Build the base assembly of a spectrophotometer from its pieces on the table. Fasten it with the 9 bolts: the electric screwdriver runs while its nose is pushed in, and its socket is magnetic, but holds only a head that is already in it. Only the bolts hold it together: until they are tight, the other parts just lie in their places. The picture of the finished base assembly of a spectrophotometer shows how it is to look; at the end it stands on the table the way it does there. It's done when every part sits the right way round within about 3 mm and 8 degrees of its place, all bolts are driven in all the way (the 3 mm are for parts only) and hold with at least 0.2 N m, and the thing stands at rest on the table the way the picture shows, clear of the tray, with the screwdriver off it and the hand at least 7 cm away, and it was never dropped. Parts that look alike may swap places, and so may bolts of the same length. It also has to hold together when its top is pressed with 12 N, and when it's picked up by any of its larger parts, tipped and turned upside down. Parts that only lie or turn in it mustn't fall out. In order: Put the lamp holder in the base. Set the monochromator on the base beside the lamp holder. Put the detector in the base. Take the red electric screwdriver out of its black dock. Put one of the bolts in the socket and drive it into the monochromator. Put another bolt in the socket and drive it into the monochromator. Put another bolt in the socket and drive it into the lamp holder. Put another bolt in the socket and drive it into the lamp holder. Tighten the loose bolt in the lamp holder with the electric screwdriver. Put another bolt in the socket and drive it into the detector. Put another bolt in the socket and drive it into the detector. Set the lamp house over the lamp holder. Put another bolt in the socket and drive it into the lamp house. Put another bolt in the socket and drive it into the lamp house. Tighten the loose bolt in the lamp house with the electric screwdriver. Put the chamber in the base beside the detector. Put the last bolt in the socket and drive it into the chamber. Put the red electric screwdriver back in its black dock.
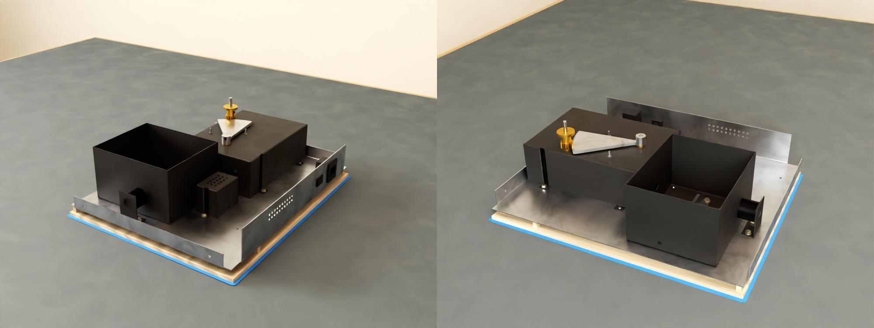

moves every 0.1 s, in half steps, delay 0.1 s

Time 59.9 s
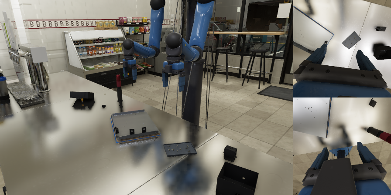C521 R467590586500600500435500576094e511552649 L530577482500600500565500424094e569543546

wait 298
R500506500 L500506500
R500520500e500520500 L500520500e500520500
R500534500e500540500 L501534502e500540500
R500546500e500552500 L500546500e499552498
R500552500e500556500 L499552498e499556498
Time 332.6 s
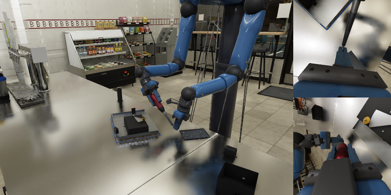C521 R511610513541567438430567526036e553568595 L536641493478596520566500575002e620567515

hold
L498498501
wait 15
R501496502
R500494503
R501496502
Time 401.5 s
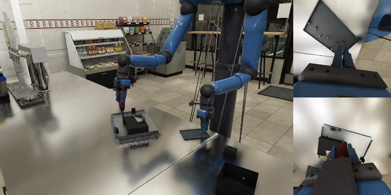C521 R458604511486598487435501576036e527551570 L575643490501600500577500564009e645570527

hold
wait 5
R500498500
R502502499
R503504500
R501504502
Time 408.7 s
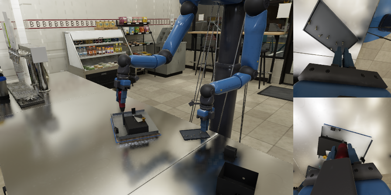C521 R458605511486598487435501576036e527551570 L575643490501600500577500564009e645570527

R500492500
hold
hold
hold
hold
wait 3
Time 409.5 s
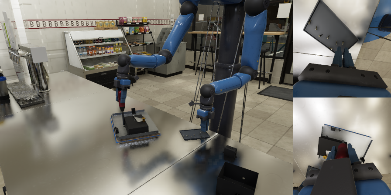C521 R458604511486598487435501576036e527551570 L576643490501600500577500564009e645570527

hold
R502498499
R502500499
R500502500
R501504502
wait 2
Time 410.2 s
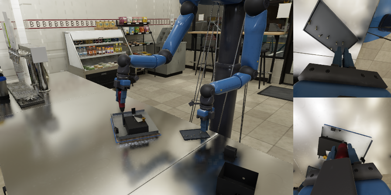C521 R458604510486598487435501576036e527550570 L576643490500600500577500564009e645570527

hold
hold
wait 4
R501498502
R500494500
R499492498
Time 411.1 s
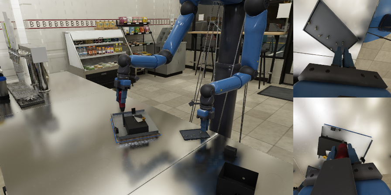C521 R458605511486598487435501576036e527551570 L576643490501600500577500564009e645570527

hold
R500492500
hold
hold
hold
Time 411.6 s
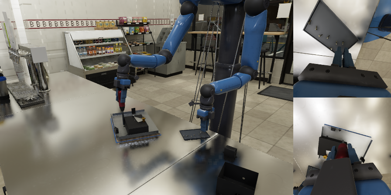C521 R458604511486598487435501576036e527550570 L576643490501600500577500564009e645570527

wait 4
R501498502
R501500502
R501502502
R503504500
R503504500
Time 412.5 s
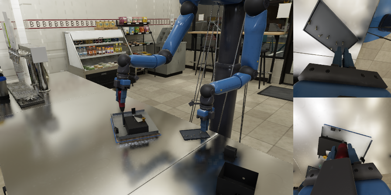C521 R458604511486598487435501576036e527551570 L576643490501600500577500564009e645570527

hold
hold
hold
hold
hold
hold
